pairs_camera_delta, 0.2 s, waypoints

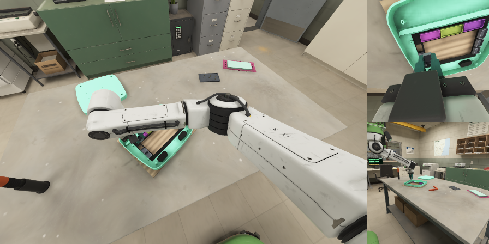R -197 70 552, 14 52 84, 64 -70 33, 19. Base. Head -20 56. Camera 1350, 0 -56 -83

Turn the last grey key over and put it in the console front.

position x=+0 y=+0 z=+0 grip=-10 | base forward=-1 left=+8 turn_left=+0.0
